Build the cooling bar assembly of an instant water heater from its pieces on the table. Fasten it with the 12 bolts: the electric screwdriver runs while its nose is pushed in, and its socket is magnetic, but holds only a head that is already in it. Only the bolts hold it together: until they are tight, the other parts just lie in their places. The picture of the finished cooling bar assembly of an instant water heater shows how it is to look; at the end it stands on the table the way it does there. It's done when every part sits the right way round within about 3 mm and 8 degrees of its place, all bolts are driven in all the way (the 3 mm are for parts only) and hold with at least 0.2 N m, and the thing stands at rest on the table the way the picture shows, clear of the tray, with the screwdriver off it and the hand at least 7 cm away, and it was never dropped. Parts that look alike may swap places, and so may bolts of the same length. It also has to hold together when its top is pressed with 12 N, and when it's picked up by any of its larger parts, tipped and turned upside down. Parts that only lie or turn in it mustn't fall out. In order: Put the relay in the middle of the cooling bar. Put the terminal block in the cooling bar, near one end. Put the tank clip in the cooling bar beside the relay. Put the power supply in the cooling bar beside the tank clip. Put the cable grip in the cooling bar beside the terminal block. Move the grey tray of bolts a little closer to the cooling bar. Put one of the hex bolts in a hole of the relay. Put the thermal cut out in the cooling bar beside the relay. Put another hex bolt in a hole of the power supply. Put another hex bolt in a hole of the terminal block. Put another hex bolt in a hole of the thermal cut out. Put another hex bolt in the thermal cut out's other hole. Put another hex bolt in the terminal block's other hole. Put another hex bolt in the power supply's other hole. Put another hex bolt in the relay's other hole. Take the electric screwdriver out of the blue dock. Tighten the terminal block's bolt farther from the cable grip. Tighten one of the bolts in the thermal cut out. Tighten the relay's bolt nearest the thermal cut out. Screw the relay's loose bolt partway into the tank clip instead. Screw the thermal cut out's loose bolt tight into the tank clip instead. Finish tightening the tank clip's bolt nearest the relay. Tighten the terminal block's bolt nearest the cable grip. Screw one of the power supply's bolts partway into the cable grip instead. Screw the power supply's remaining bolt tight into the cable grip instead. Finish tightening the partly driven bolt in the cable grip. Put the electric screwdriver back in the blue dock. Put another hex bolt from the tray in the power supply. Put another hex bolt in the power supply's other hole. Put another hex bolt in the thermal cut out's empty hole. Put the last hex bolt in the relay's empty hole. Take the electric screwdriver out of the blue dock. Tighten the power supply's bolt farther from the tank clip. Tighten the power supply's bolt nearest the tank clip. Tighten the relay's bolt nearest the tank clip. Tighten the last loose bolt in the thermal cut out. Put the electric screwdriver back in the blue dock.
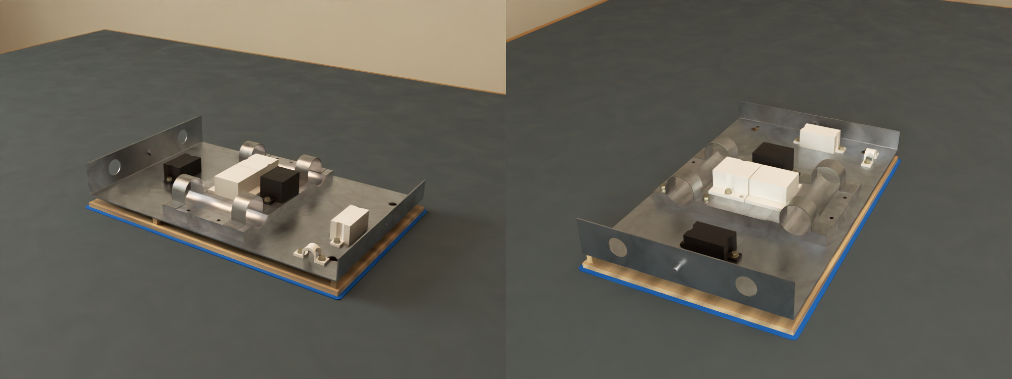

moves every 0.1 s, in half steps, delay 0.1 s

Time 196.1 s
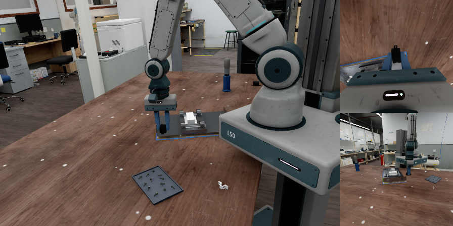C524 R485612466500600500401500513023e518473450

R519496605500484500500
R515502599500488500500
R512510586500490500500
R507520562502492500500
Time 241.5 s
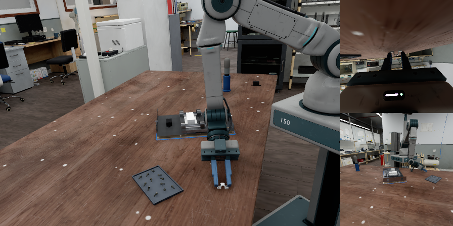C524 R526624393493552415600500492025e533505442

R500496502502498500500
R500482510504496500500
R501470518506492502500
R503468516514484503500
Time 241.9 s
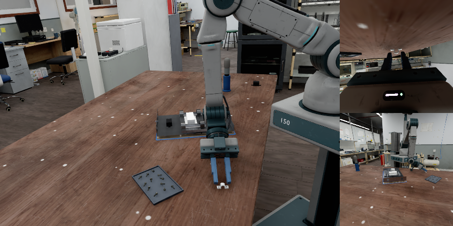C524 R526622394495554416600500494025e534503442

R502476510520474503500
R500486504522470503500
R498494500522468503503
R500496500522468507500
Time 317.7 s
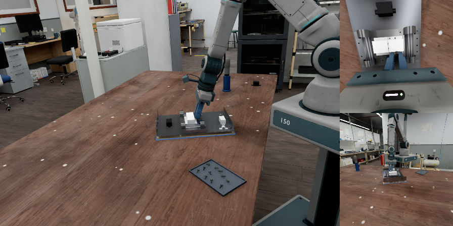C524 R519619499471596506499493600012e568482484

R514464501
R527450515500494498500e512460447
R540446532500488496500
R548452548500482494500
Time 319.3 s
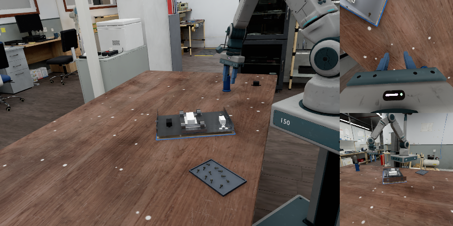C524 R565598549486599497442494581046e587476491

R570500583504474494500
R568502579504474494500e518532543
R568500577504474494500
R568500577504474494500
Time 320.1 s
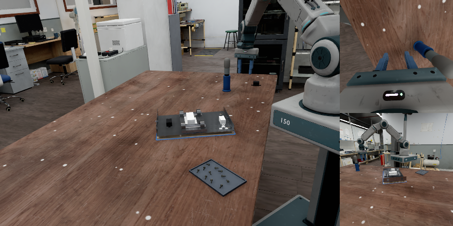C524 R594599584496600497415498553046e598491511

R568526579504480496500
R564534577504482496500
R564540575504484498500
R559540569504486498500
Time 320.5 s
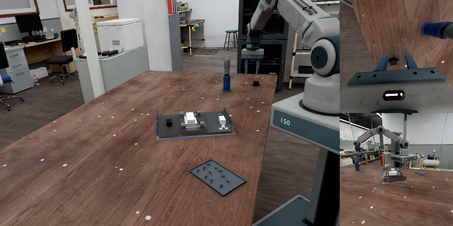C524 R608605600499600498408500540046e606505521

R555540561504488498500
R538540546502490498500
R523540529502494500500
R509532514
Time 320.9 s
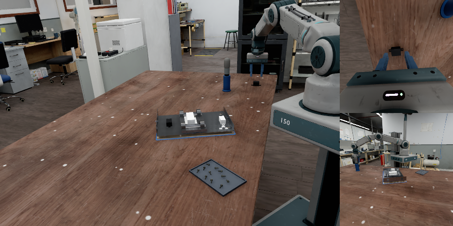C524 R618613612500600499405500532046e613523529

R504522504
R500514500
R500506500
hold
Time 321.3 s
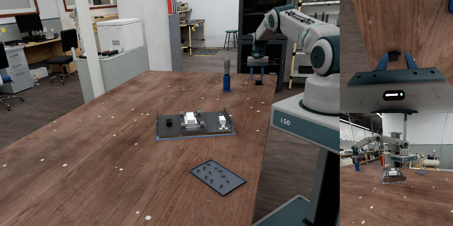C524 R618618613500600500405500532046e615528530

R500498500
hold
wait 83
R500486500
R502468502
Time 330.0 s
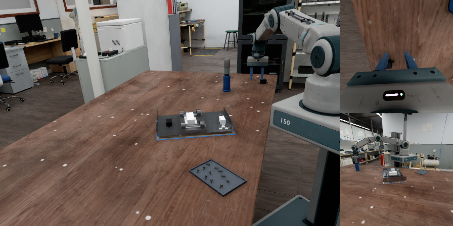C524 R618618613500600500405500532046e615528530

R512460507502496500500
R527466515502492498500
R539482522506488498500
R547500526514482495500e532492498
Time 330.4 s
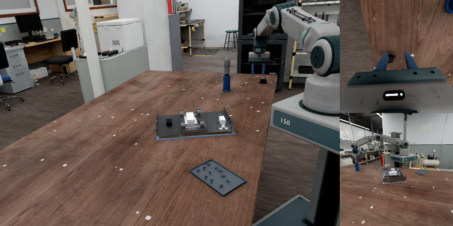C524 R621611615500600501404500529046e616526530

R545508522524482495500e540462490
R531504517532486494500
R516504509536492492500e515434475
R510504508536498492500
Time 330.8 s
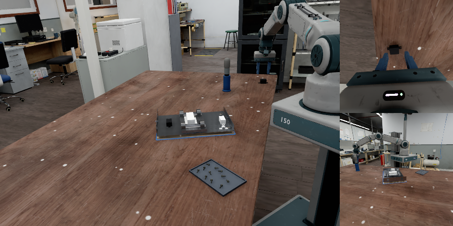C524 R630612619503599517402500518046e623520528

R508512504532500494500e511458483
R506520502526500497500
R502526500516498497500e510496498
R500526502508498498500
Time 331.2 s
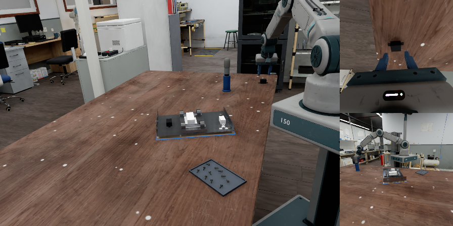C524 R632614620507592539401500517046e625511525

R500516500
R500508500
hold
R500500500
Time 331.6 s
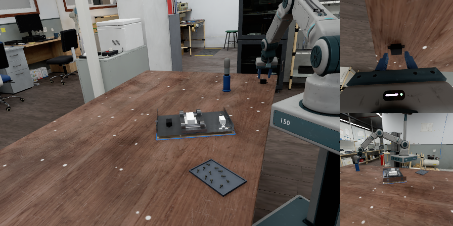C524 R632618620507590542401500516046e625512525

hold
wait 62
R500508500500502500500
R500518502500506500500e502516506
R498524506500506500500
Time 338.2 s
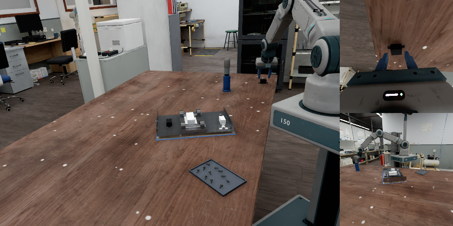C524 R632618621507590542401500516046e625512525

R500520506
R500516504
R500514504e508514506
R500512502
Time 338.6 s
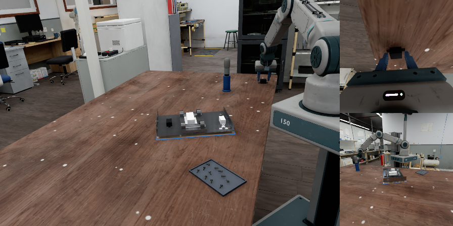C524 R631623622508591542402500519046e625517527

hold
hold
hold
hold
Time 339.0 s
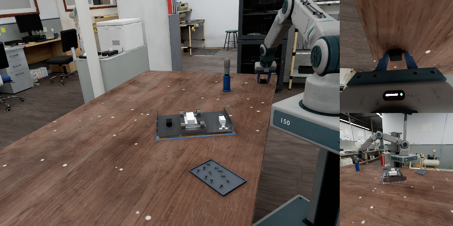C524 R631624622508591542402500519046e626518527

hold
R500498500500502500494
hold
R500500500500500500494
hold
R500500500500500500494
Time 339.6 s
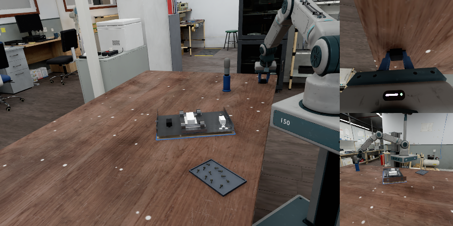C524 R631624622509591542402500519034e626518527

hold
hold
hold
R500494500
R502482500
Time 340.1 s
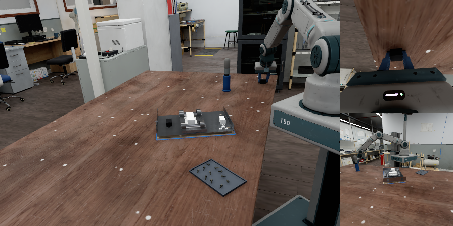C524 R631624622509591542402500520033e626518527

R502474500
R502476498
R500486498
hold
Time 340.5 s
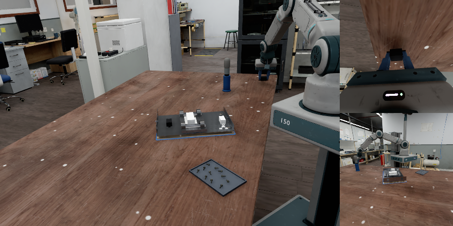C524 R632620622509591542402500520033e626515526

hold
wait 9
R500498500
R496484494
R489470486500504500500
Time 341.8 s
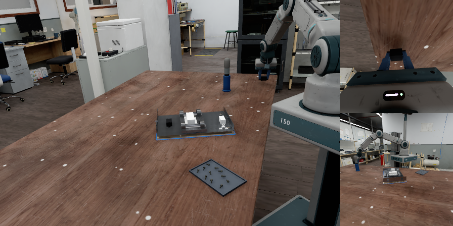C524 R632619622509591542402500520033e626514526

R470470467500512500500
R451484444498520500500
R437492429498524500500
R434494423498528500500
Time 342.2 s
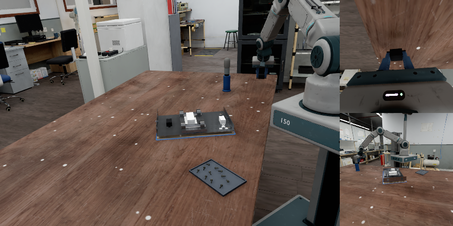C524 R624614613512591540404500529033e619506523

R430494421500528500500
R428496419500528500500
R426496421498528500500
R428496423498528500500
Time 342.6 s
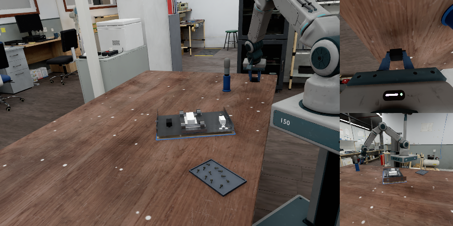C524 R609613596520591537412499548033e598497515

R430496421498528500500
R430496417498526500500
R430496417496526502500
R432494419496526502500
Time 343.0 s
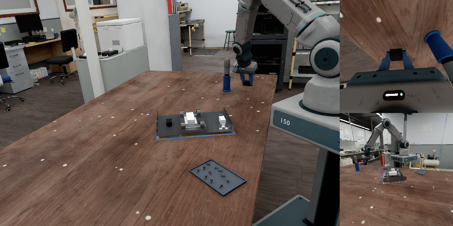C524 R595612579526591532423499564033e580493504

R432494419498528500500
R430496417498528500500e431496439
R430498419498526500500
R432498421498526500500
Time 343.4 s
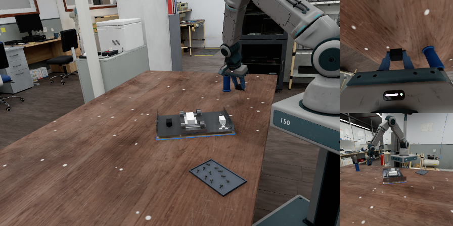C524 R580611562530592525438499579033e566490492

R430498421500526498500
R428498419500526498500
R430498417500526498500
R434496419500528498500
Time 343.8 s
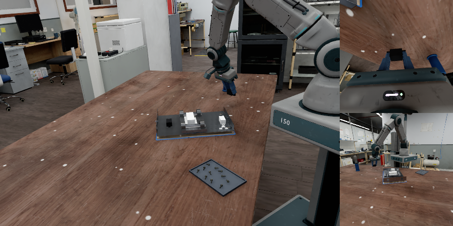C524 R565611545535592518454500589033e555490479

R432496421500526498500
R430496423500526498500
R432496421500524498500
R434496417500522498500e473508441
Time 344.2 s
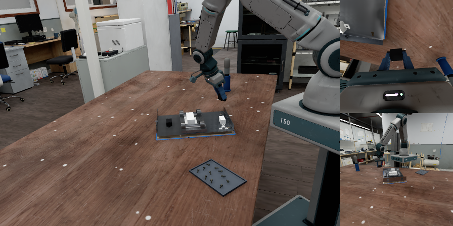C524 R551610528540591511473500596033e548491467

R434494415500520498500
R432494417500520498500
R430496419500518500500
R430498421498518500500
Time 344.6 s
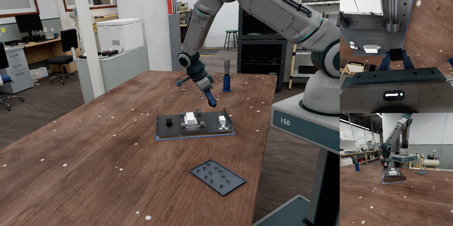C524 R537609510542590506487500599033e543492455

R441504431498516500500
R451510446500512500500
R466522466500508500500
R481530479
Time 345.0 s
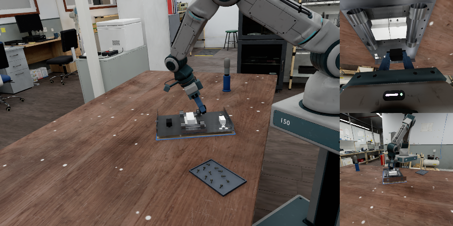C524 R525610496543590501497500600033e540495447

R492530490500502500500
R496520496
R500512500
hold
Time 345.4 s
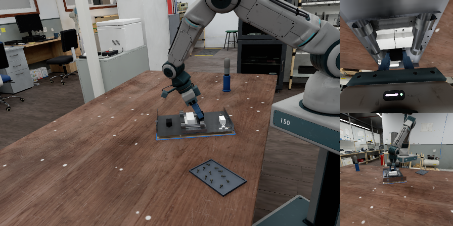C524 R523615494543590501499500600033e537499447

R500500500
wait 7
R500502500
R500506500
R498508500
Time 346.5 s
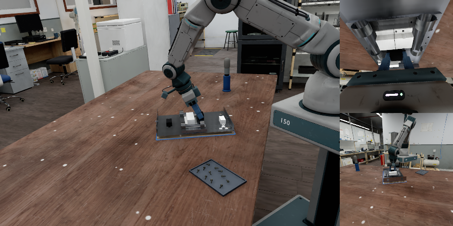C524 R523616494543590501499500600033e537499447

R498506500
R500504500
R500504500
R500504498
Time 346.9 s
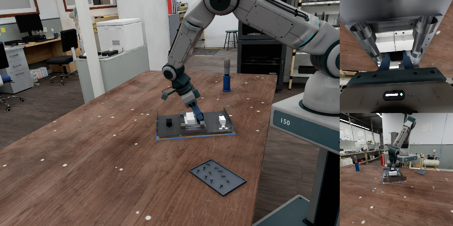C524 R523617495543590501499500600033e536500447

R500504498
R500504498
R500504498
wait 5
R500500500
R498498500
R498496500
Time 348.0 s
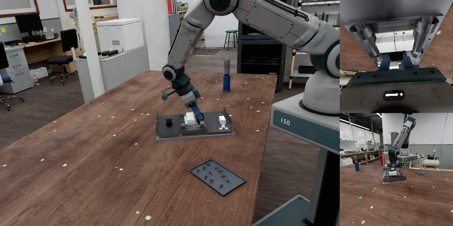C524 R523618494543590501499500600033e536501447

hold
R496500500
R498504500
R498506500
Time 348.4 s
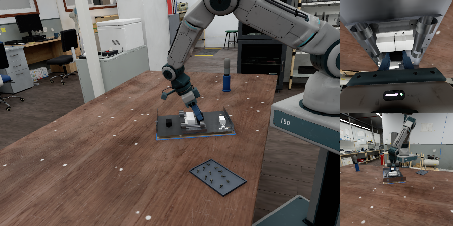C524 R522617494543590501499500600033e536500447

hold
R498508500
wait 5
R500504500
R500500500
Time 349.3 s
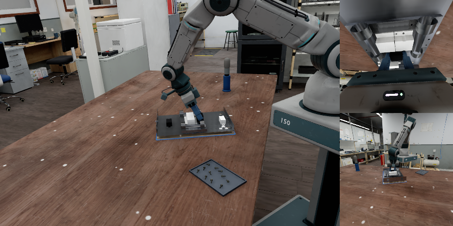C524 R522617495543590501499500600033e536501447

R500498500
R502500500
R504502500
R502504500
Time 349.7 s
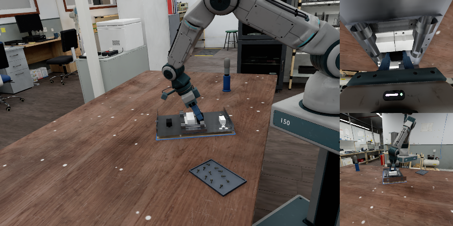C524 R523617495543590501499500600033e536500447

R502504500
R502506500
hold
R502506498500500500500
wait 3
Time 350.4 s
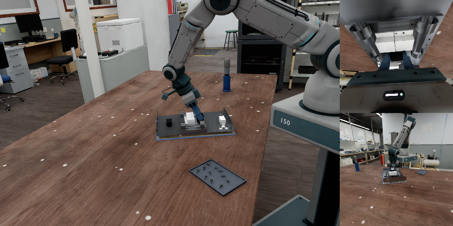C524 R523618494542591501499500600033e536500448

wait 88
R502506500500500500514
R502506500500500500506
hold
R500500500
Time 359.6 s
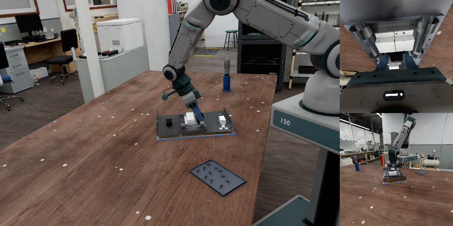C524 R523618494542591500499500600039e536501448

R498492500
R494476498500498500500e503490488
R484460493500494500500
R465450480502486498500
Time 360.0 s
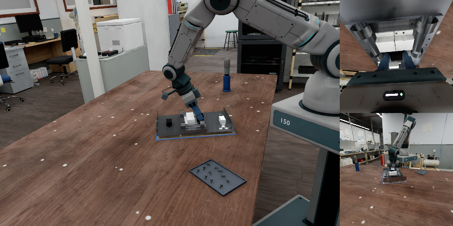C524 R522616494542591501498500600039e536500447

R449448470502478498500
R432458459502468496500
R424466454502462494495
R424472450504462494500
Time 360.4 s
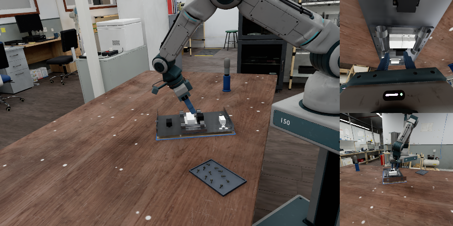C524 R512606489543590508483499599039e538496440

R430474449506462494496
R439478445506462492500
R451482438508462492495
R463486434512464491500
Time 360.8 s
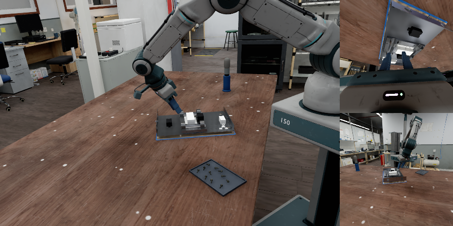C524 R497600477543587524456498590030e536499430

R473490429514464491496
R480494427514466491500
R490494426516466491496e516510421
R500494424518466489500
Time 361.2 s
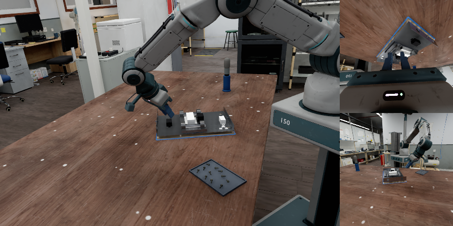C524 R491598463540582542434494574021e537501417

R504496422520468489495
R508500422519470487500
R510504421521470485500
R512506421521470485500
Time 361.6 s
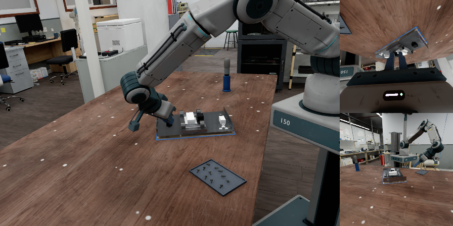C524 R491597446534571561417491555012e542504400

R518506421519470485500
R528510421515468485500
R538514420513466487500
R548522422514466489500
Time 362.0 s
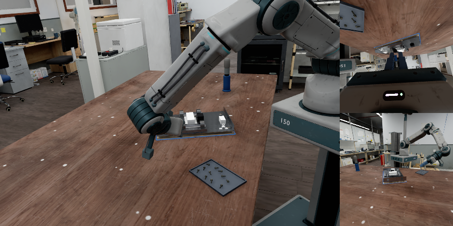C524 R495599429525559577406495534012e549508385

R559526427512464491500
R565532435508464494500
R573534440504464496500e575494440
R578536446502464498500
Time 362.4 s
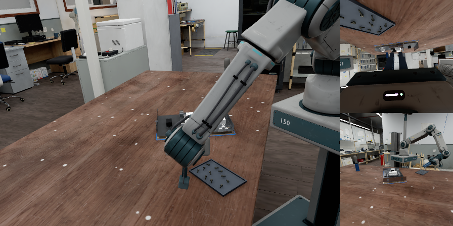C524 R507604414506551586400499508012e561508372

R580536450502466500500
R576536456504468500500
R566540463504472500500
R547542474504480500500
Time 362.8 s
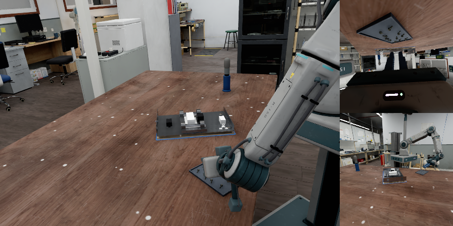C524 R524612403484549586402500482012e578508360

R527540487502488500500
R512532493
R504522498500500500500
R500510498
